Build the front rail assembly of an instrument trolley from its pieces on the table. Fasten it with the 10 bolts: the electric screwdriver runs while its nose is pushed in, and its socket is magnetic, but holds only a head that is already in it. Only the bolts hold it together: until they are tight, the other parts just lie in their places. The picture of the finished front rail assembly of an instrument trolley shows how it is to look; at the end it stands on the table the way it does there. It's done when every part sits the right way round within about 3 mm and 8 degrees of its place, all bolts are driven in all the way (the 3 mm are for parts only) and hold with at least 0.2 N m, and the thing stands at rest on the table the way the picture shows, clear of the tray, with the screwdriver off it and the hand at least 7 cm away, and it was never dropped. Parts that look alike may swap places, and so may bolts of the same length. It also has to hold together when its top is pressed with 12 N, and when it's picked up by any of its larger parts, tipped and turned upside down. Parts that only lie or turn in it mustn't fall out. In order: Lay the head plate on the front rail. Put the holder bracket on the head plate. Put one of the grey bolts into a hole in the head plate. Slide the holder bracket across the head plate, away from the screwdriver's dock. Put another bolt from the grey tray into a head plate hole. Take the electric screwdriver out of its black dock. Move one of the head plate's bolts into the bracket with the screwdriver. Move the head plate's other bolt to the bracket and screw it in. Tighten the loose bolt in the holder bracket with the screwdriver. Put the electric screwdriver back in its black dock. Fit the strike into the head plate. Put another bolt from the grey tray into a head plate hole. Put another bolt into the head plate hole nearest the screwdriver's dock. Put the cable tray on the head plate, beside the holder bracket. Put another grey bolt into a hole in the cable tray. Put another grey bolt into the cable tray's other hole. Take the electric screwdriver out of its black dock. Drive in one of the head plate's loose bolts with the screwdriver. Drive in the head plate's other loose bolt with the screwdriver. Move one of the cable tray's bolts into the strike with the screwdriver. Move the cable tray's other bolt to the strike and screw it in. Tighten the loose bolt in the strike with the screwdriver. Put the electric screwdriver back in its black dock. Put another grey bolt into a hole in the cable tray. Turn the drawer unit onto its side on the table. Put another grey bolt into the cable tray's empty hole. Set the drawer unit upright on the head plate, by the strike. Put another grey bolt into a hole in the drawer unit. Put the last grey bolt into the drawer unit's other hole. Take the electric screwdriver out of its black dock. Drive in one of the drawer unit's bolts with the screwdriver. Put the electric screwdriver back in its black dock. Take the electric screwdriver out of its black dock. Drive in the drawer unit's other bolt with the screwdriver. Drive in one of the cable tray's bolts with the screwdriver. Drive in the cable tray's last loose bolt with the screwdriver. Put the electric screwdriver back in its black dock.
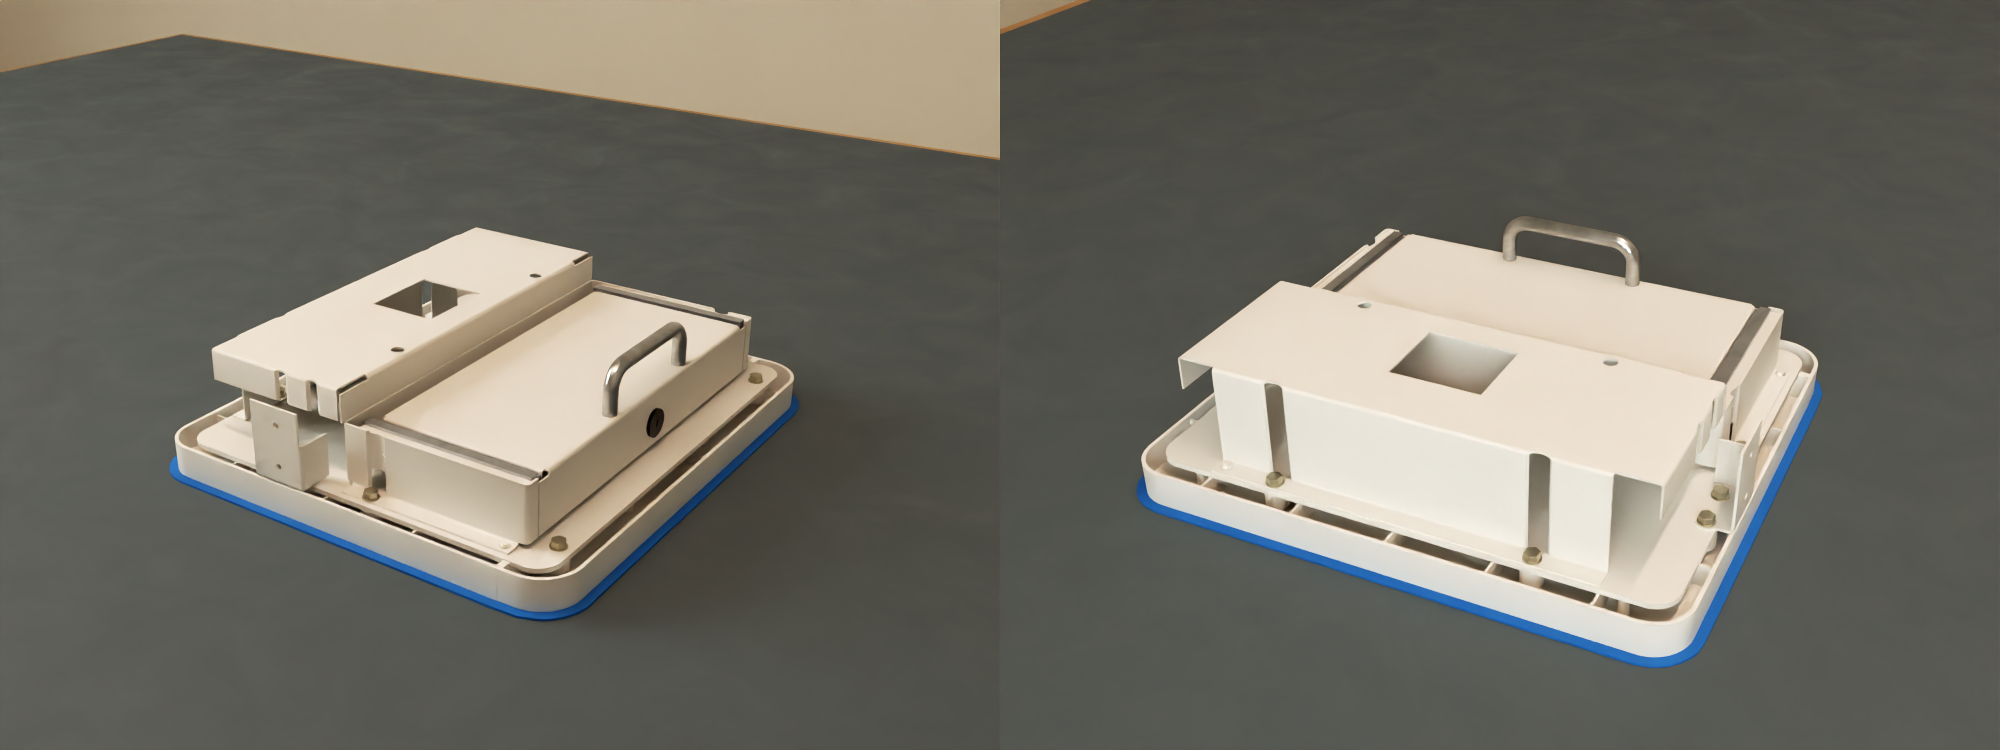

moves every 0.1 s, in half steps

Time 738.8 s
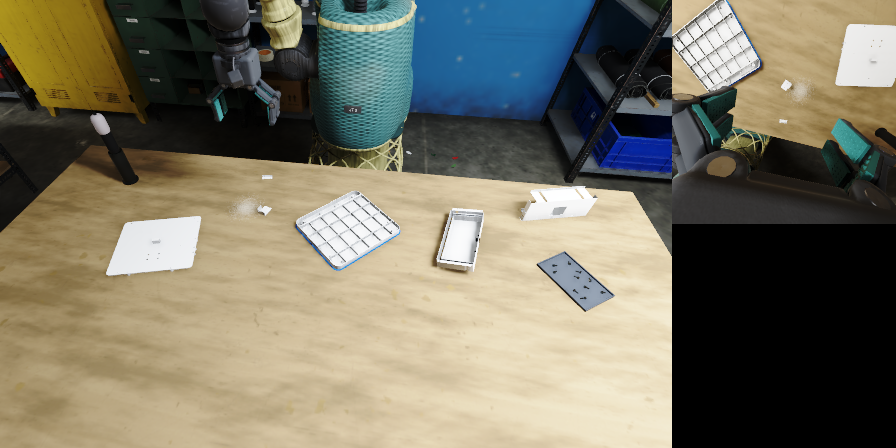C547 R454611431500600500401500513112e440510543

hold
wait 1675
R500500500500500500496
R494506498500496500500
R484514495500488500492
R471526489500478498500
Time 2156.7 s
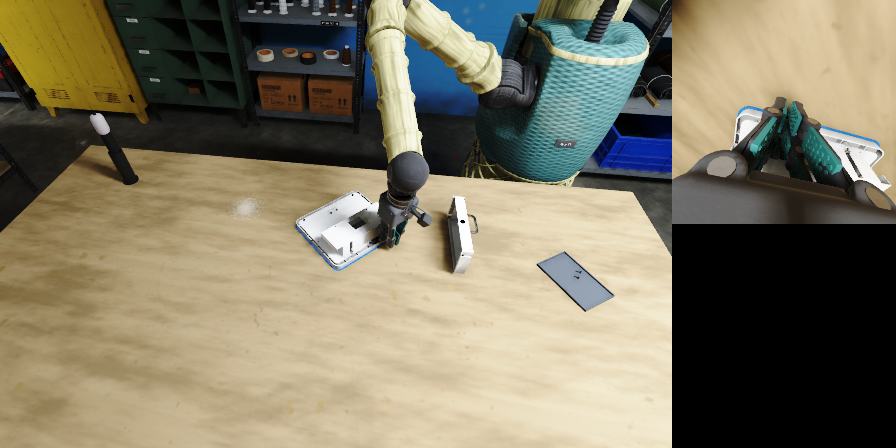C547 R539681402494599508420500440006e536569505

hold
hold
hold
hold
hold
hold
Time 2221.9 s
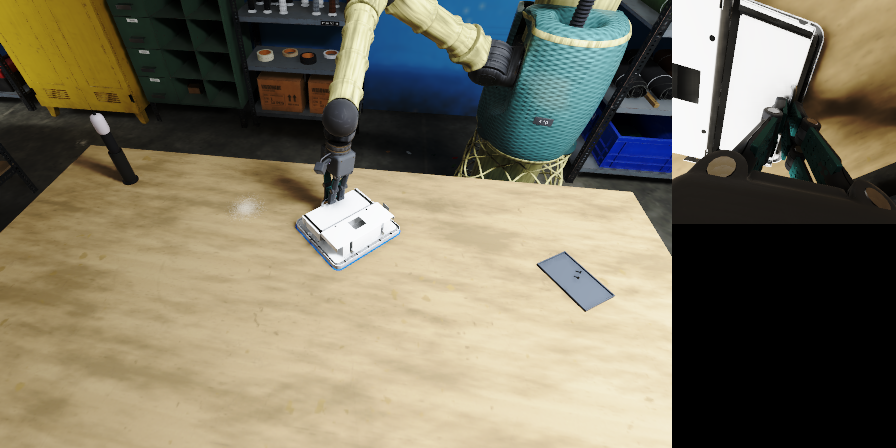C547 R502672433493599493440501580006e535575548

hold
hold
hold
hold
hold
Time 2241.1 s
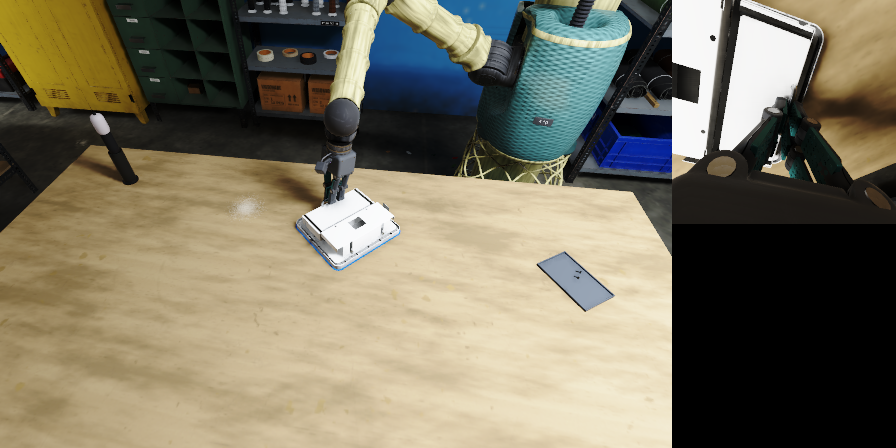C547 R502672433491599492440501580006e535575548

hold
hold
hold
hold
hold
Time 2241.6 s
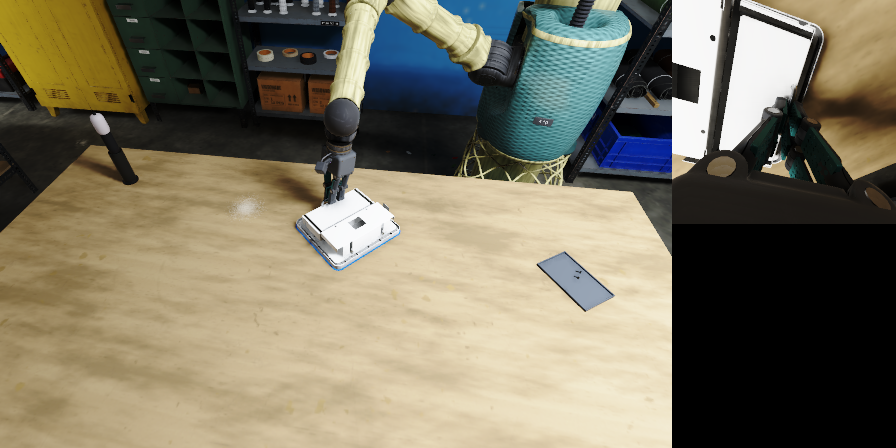C547 R502672433491599492440501580006e535575548

hold
hold
hold
hold
hold
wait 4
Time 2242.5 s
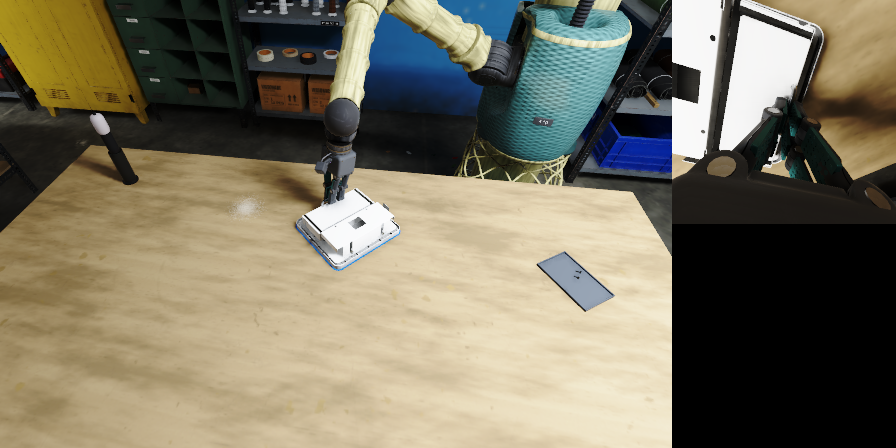C547 R502672433492599492440501580006e535575548

hold
hold
hold
hold
hold
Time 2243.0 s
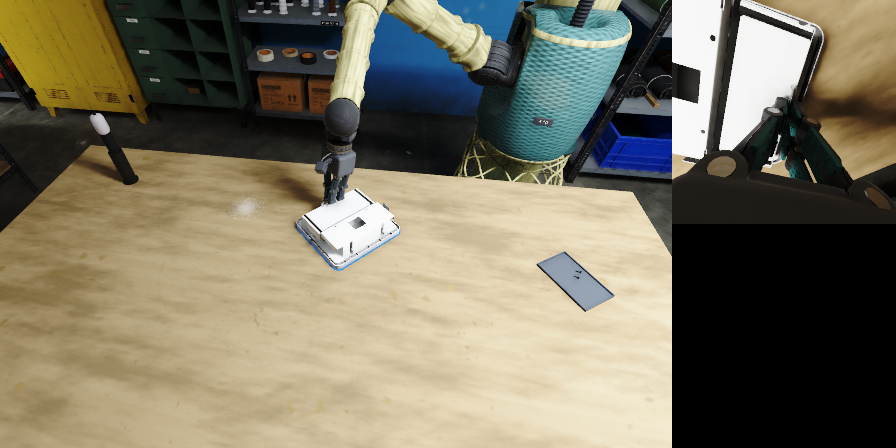C547 R502672433492599492440501580006e535575548

hold
hold
hold
hold
hold
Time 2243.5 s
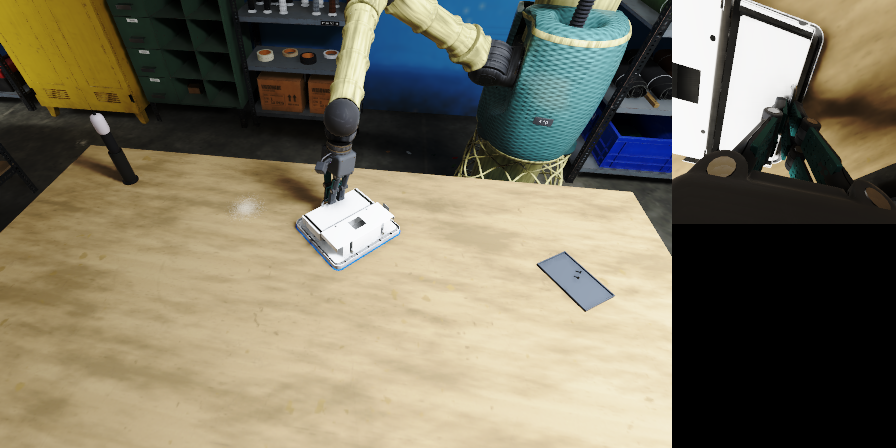C547 R502672433492599492440501580006e535575548

hold
hold
hold
hold
hold
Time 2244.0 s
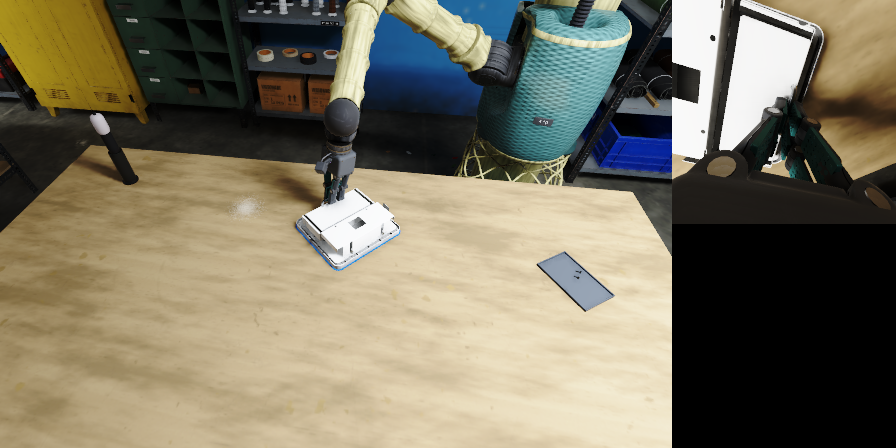C547 R502672433492599492440501580006e535575548

hold
hold
hold
hold
hold
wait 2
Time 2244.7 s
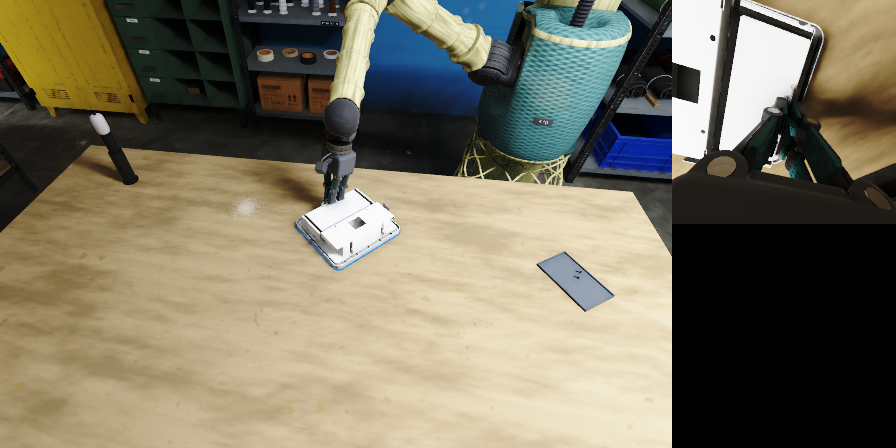C547 R502672433492599492440501580006e535575548

hold
hold
hold
hold
hold
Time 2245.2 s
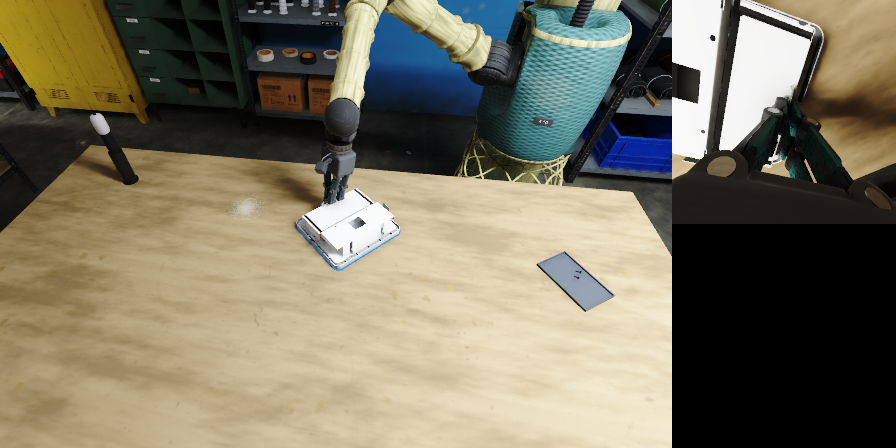C547 R502672433492599492440501580006e535575548

hold
hold
hold
hold
hold
hold
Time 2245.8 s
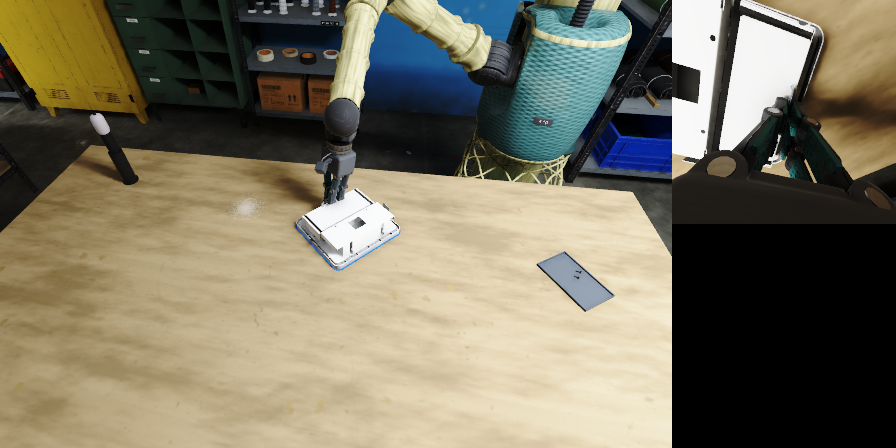C547 R502672433492599492440501580006e535575548

hold
hold
hold
hold
hold
hold
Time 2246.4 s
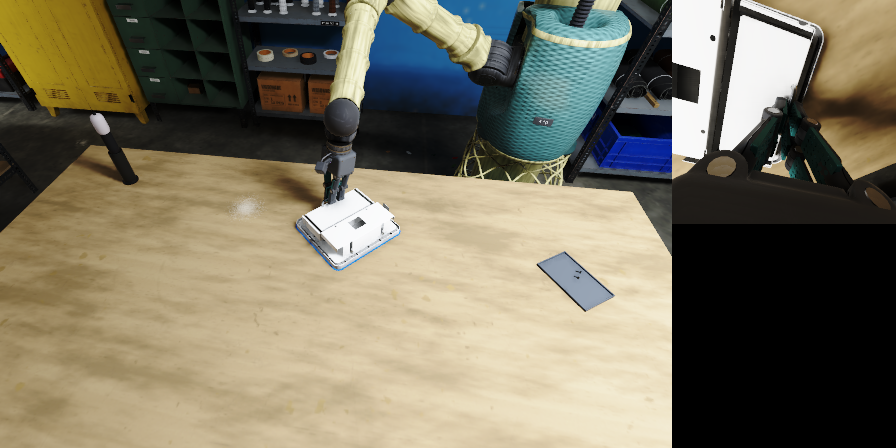C547 R502672433492599492440501580006e535575548

hold
hold
hold
hold
hold
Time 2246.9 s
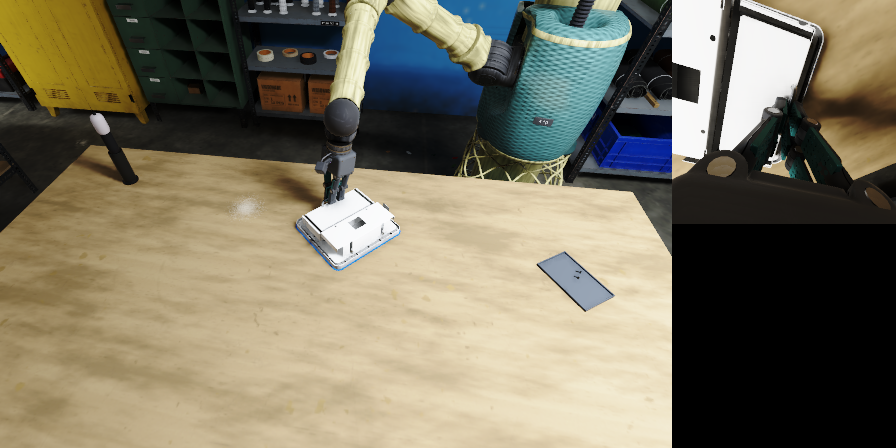C547 R502672433492599492440501580006e535575548

hold
hold
hold
hold
hold
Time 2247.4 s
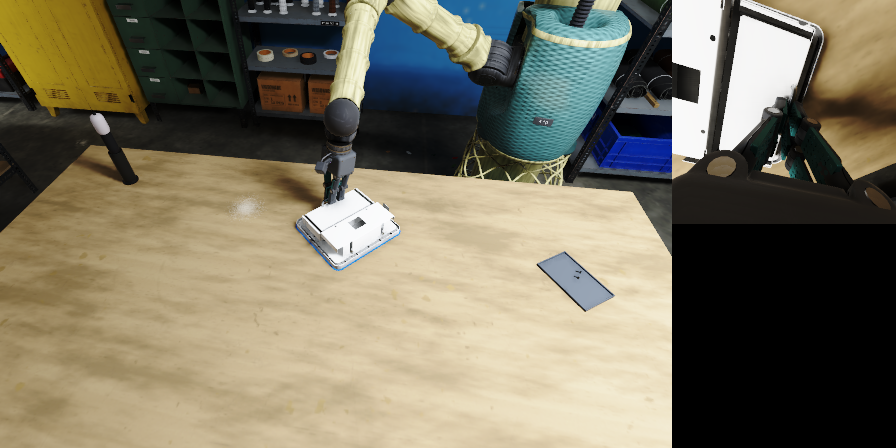C547 R502672433492599492440501580006e535575548

hold
hold
hold
hold
hold
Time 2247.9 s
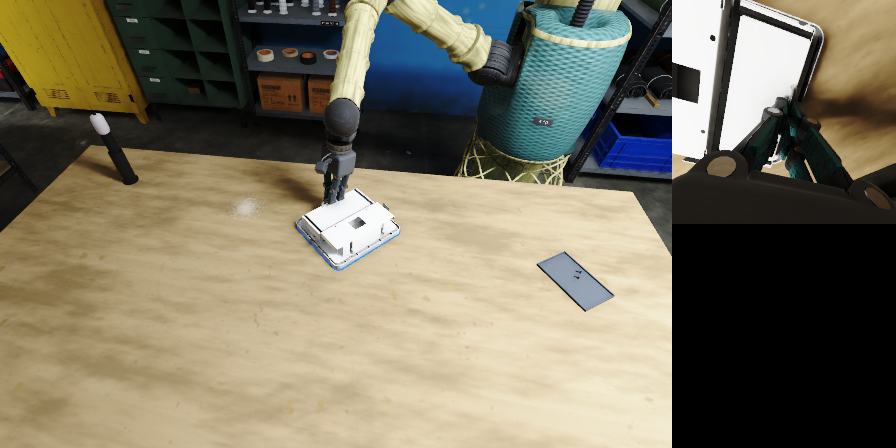C547 R502672433492599492440501580006e535575548

hold
hold
hold
hold
hold
hold
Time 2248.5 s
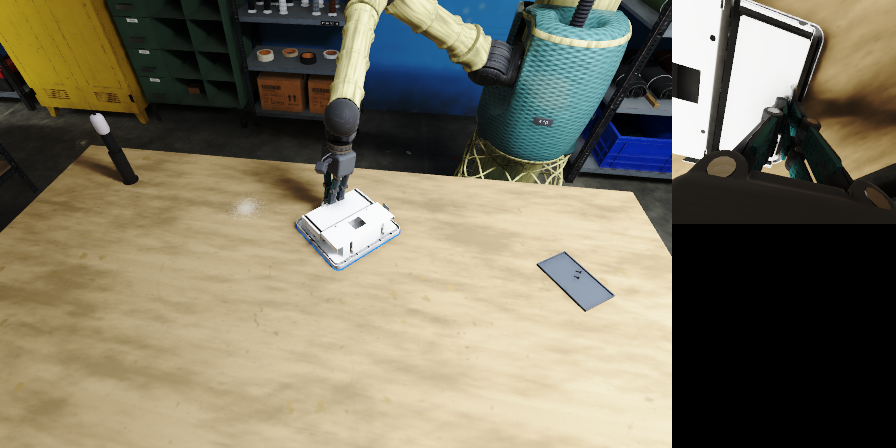C547 R502672433492599492440501580006e535575548

hold
R504508496
R504504496
R506500496
R506494496
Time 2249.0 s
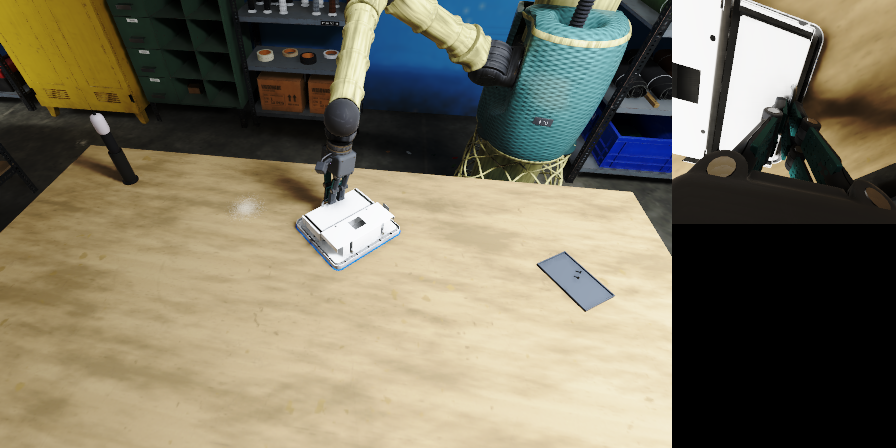C547 R502672433491599492440501580006e535575548

R506494496500498502500
hold
hold
hold
hold
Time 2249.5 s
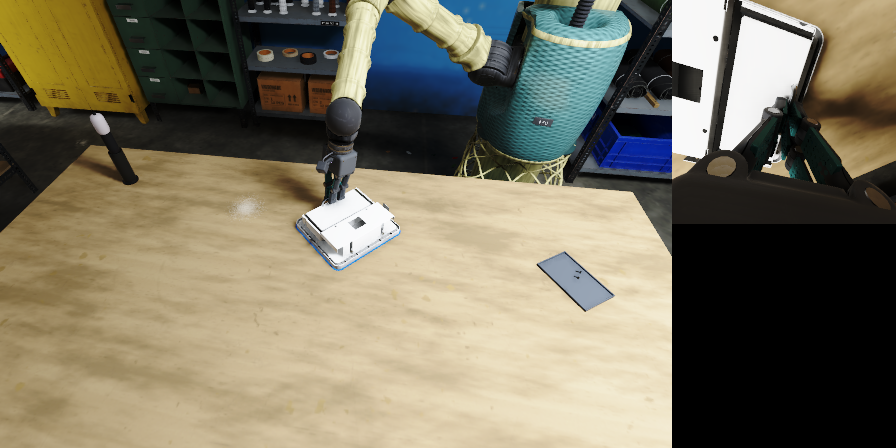C547 R503672433490599493439500580006e536574548

hold
hold
hold
hold
hold
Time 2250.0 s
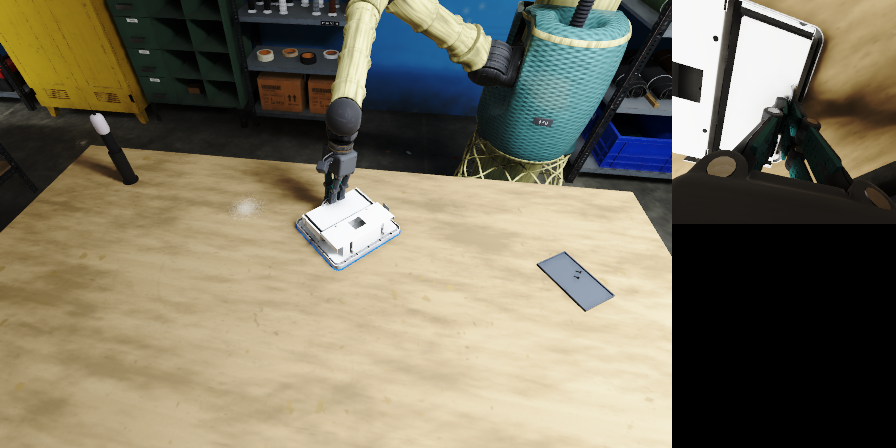C547 R503672433490599493439500580006e536574548

hold
R504498498
hold
hold
hold
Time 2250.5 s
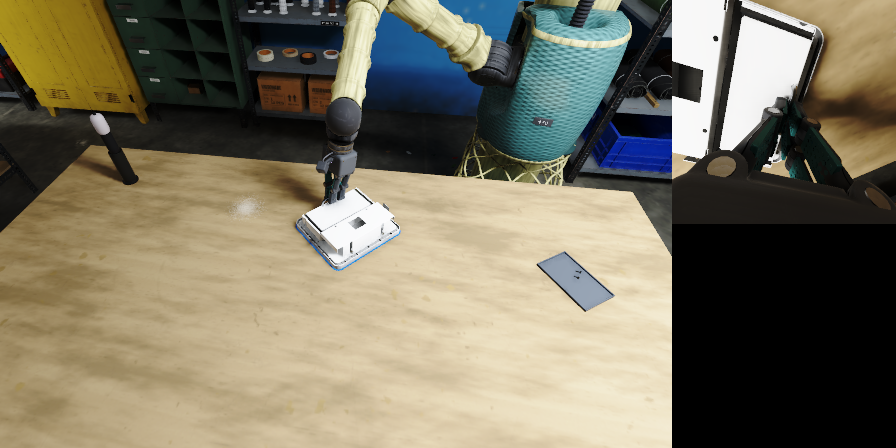C547 R503672433490599493439500580006e536574548

hold
hold
hold
hold
hold
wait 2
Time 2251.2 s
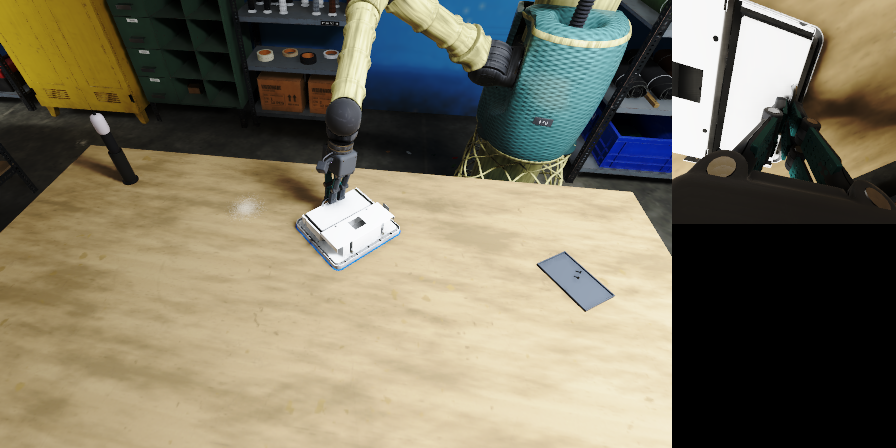C547 R503672433490599493439500580006e536574548

hold
hold
hold
hold
hold
hold
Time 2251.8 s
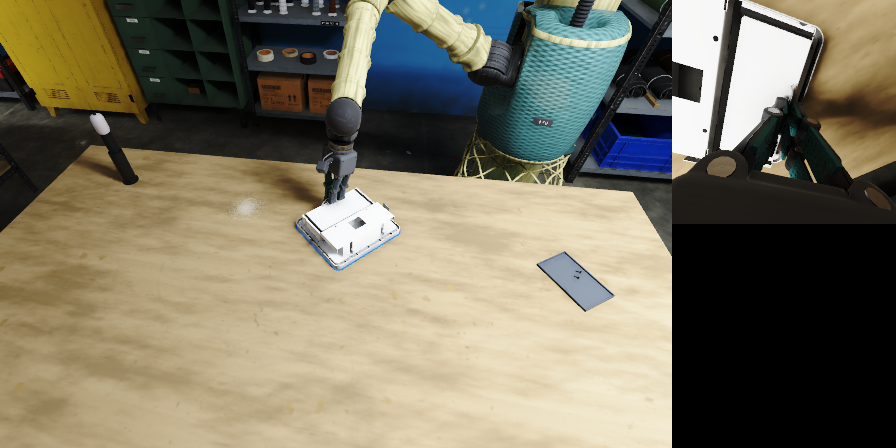C547 R503672433490599493439500580006e536574548

hold
hold
hold
hold
hold
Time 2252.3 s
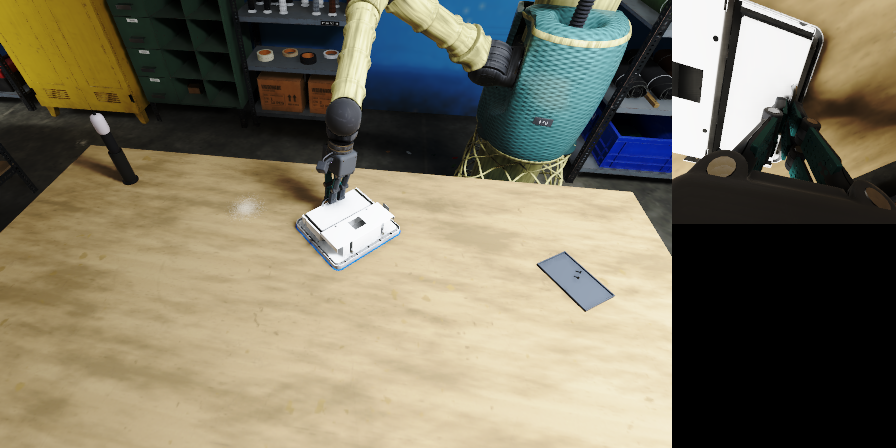C547 R503672433490599493439500580006e536574548

hold
hold
hold
hold
hold
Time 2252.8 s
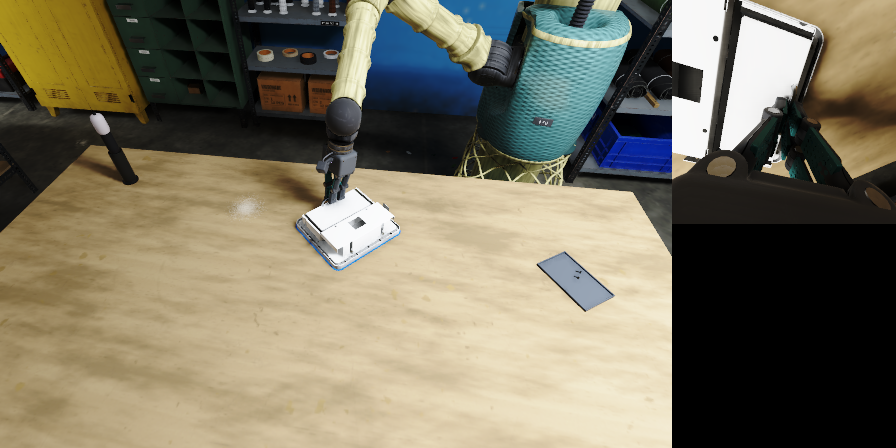C547 R503672433490599493439500580006e536574548

hold
hold
hold
hold
hold
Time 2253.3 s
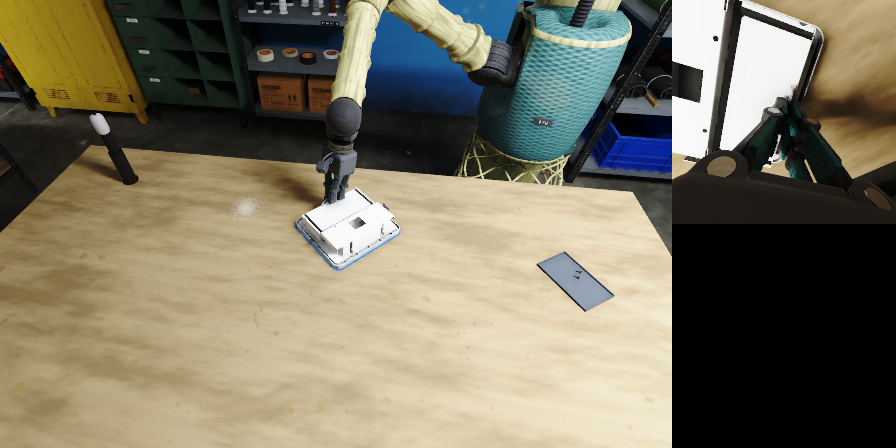C547 R503672433490599493439500580006e536574548

hold
hold
hold
hold
hold
